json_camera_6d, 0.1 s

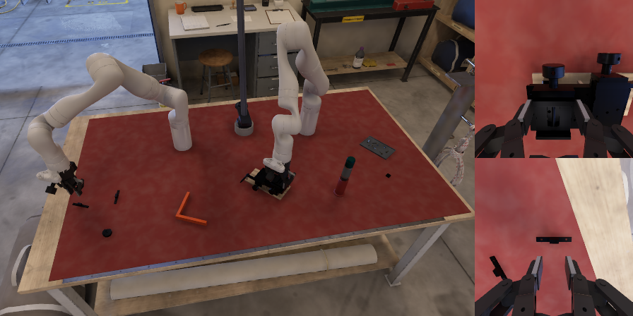R -669 133 1275, 0 70 71, -97 -16 16, 32. L 176 98 1337, 0 71 71, -81 -42 42, 57. Camera 1093, 0 -70 -71
{"right": {"position": [-0.669, 0.133, 1.275], "rotation": [-0.226, 0.691, -0.686, -0.974, -0.161, 0.159], "gripper": 0.032}, "left": {"position": [0.176, 0.098, 1.337], "rotation": [-0.592, 0.569, -0.571, -0.806, -0.420, 0.417], "gripper": 0.057}}

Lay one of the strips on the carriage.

{"right": {"position": [-0.669, 0.133, 1.275], "rotation": [-0.226, 0.691, -0.686, -0.974, -0.161, 0.159], "gripper": 0.031}, "left": {"position": [0.176, 0.092, 1.331], "rotation": [-0.592, 0.570, -0.570, -0.806, -0.419, 0.418], "gripper": 0.057}}
